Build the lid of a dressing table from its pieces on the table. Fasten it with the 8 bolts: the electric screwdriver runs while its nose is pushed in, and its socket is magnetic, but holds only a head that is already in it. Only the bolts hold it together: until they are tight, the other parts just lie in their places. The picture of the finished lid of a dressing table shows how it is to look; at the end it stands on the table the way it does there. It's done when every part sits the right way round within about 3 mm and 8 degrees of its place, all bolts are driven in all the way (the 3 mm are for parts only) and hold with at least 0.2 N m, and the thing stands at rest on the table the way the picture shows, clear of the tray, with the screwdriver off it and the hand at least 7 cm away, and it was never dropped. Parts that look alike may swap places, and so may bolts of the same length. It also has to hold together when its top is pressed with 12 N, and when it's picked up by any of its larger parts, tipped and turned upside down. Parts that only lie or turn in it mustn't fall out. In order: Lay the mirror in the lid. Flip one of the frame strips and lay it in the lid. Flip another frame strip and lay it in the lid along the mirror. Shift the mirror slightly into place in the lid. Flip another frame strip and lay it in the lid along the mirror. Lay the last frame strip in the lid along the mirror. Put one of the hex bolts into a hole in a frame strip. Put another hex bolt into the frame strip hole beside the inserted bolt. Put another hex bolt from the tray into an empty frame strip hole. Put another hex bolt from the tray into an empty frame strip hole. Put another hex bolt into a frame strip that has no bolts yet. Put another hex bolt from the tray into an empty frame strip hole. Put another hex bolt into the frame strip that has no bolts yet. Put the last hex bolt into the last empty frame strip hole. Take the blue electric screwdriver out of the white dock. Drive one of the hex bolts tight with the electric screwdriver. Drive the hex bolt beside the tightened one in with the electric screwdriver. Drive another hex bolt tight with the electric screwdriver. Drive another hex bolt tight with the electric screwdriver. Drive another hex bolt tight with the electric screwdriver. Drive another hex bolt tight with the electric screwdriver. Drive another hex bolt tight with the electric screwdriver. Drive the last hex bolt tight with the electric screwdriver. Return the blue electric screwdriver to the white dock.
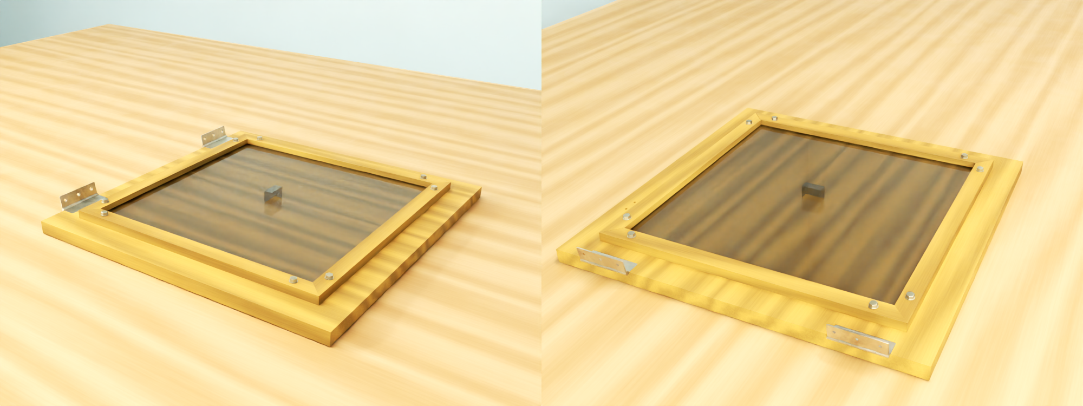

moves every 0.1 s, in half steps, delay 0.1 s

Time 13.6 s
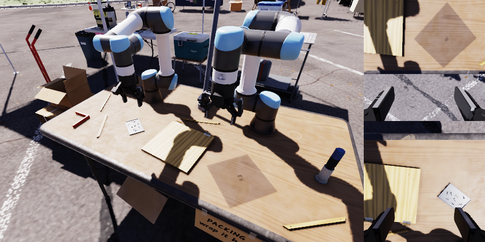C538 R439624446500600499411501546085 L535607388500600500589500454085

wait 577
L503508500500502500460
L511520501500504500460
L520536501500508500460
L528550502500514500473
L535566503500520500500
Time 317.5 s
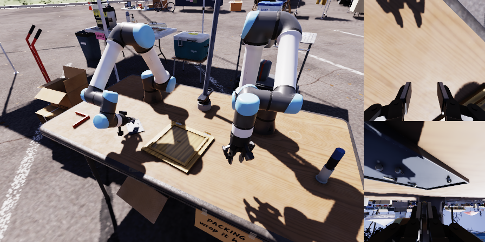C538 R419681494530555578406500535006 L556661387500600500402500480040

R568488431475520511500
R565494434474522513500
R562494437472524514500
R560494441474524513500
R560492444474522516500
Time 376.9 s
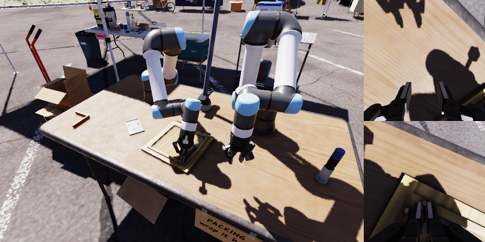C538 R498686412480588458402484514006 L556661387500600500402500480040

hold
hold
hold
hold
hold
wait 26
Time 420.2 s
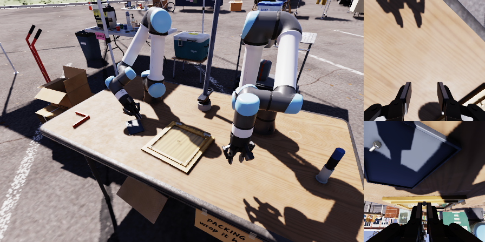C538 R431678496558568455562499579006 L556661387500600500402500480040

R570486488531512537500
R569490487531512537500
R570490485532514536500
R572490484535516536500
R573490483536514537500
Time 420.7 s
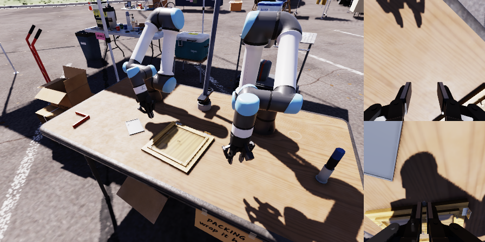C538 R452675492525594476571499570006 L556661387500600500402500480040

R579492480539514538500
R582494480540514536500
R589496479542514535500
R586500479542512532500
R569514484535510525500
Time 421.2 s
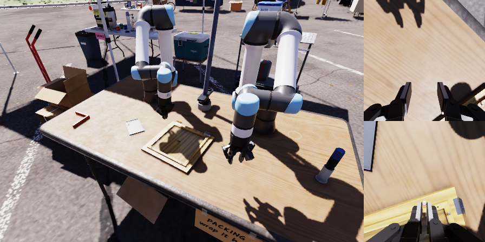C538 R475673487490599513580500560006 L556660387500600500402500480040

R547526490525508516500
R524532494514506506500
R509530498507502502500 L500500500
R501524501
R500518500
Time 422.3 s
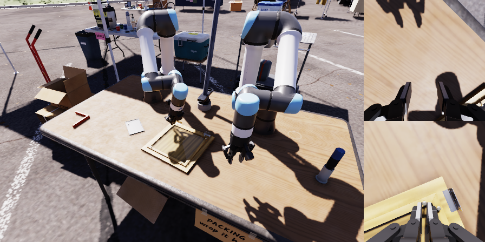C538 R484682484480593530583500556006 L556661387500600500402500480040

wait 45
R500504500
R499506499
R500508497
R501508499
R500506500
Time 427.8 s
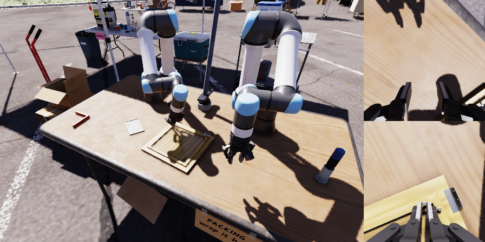C538 R484685484480593530583500556006 L556661387500600500402500480040

R500502500
hold
hold
R500500503
R499502501
hold
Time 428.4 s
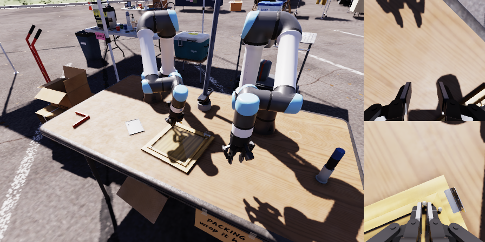C538 R484685484480593530583500556006 L556661387500600500402500480040

hold
R500502500
R500504500
R500506500
hold
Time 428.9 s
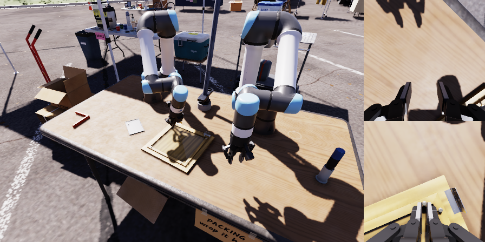C538 R484686484480593530583500556006 L556661387500600500402500480040

hold
hold
hold
hold
hold
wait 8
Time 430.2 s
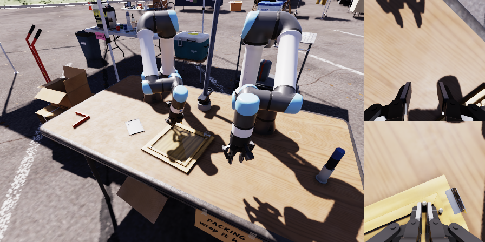C538 R484686484480593530583500556006 L556661387500600500402500480040

hold
hold
hold
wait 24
R500500500500500500505
hold
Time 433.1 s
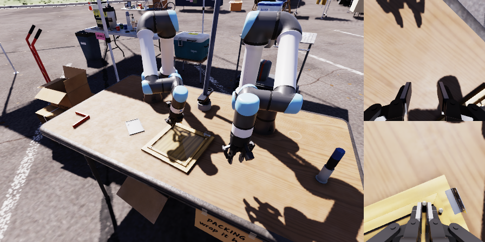C538 R484686484480593530583500556008 L556661387500600500402500480040

hold
hold
R500492500
R500478500
R490464501499502499500
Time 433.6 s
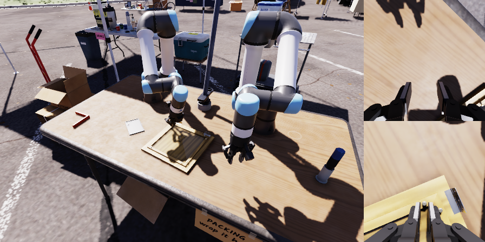C538 R484685484480593530583500556012 L556661387500600500402500480040

R473454503496504498500
R450460507492504494500
R423480513489506491500
R404496516486508491500
R400500517484510491500
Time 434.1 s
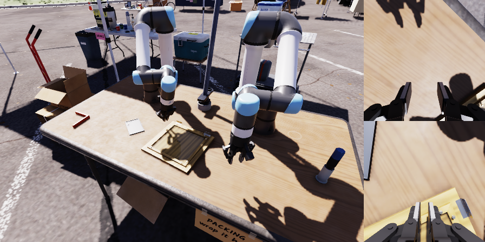C538 R470676486486596524585499552012 L556661387500600500402500480040

R404500516481510490500
R404500516479510492500 L500500500
R401500516479510492500
R401500516479510492500
R401498516479510492500
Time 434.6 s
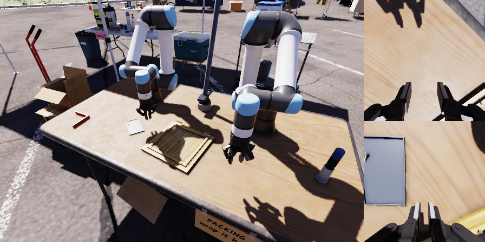C538 R442676491498600506590499544012 L556661387500600500402500480040

R401498516481510493500
R401500516482510495500
R401504516483510493500
R414514512485508495500
R444530510490504498500
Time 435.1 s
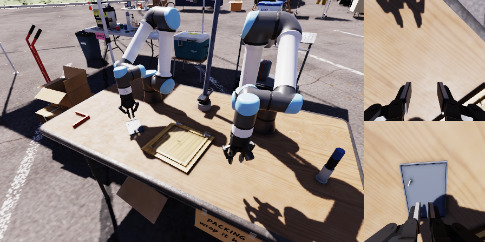C538 R415676495506599488594499535012 L556661387500600500402500480040

R470538505494502500500
R489538502
R497532500499502501500
R500522500
R500514500
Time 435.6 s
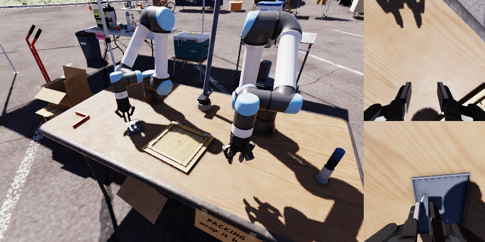C538 R409685496507598484594499533012 L556661387500600500402500480040

R500510500
hold
hold
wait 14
R500504500
R500508500
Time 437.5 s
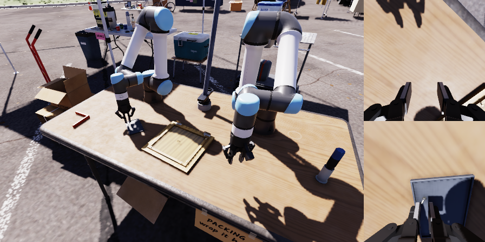C538 R409687496506598483594500533012 L556661387500600500402500480040

R499510501
R499510501
R500510500
R501508499
R500508500
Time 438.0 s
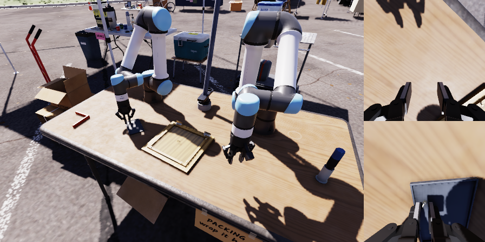C538 R409689496506598483594500533012 L556661387500600500402500480040

R500506500
R500506500
R500508500
R501508499500500500495
hold
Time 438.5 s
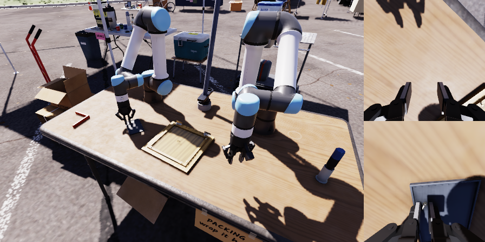C538 R409690496506598483594500533011 L556661387500600500402500480040

hold
R500506500
hold
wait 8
R500504500
R501498501
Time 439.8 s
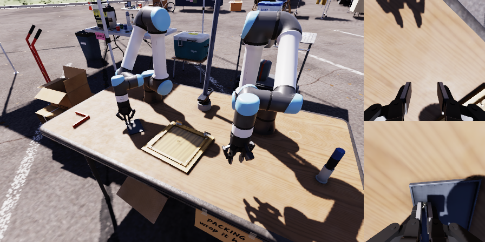C538 R409691496506598483594500533006 L556661387500600500402500480040

R501492501500498500500
R500490500500490500500
R501490499500478500500
R504492499500470500500
R504494499500466500500
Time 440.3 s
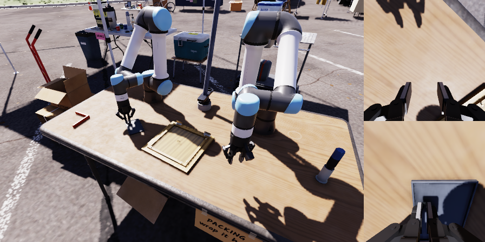C538 R410689496508598484590500544006 L556661387500600500402500480040

R506494497501464499500
R506496497501464499500
R506500497500464500500
R506502497499464499500
R504504499499464499500
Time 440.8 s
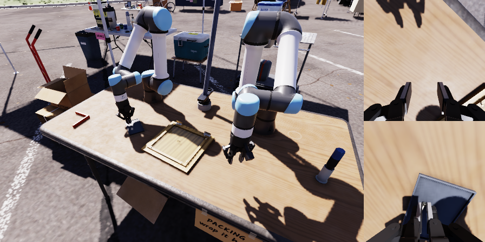C538 R411688495512598488570500572006 L556661387500600500402500480040

R503506500500466500500
R503508500500474500500
R503508500500486500500
R500508500500494500500
R500508500
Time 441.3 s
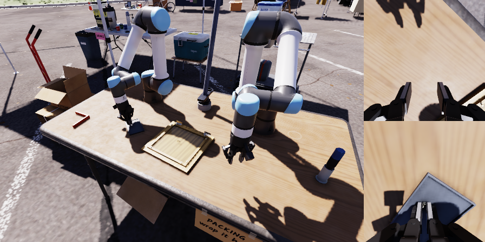C538 R412690495515598491551500586006 L556661387500600500402500480040

R500508500
hold
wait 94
R500504500500500500506
hold
hold
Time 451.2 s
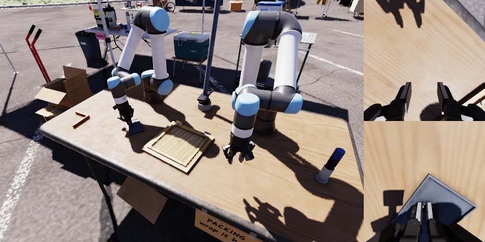C538 R412690495515598491551500586007 L556661387500600500402500480040

hold
hold
R500496500499500496500
R499490501496502493500
R499488501492506488500
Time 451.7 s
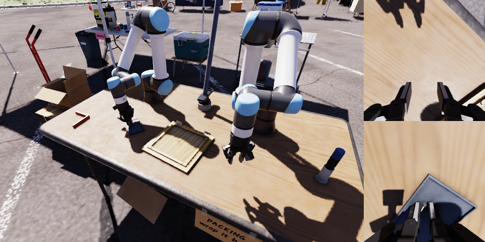C538 R412690495516598491550500586012 L556661387500600500402500480040

R499492501490510482500
R499494501486512478500
R499496501483512475500
R496496501482512473500
R496496501482512473500
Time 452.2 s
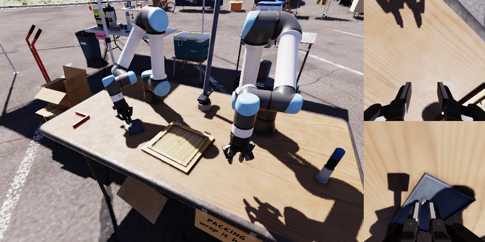C538 R411688496531592478558500582012 L556661387500600500402500480040

R499496501480514475500
R499496501479514473500
R497496503477512475500
R499496501477512475500
R499498501479514476500
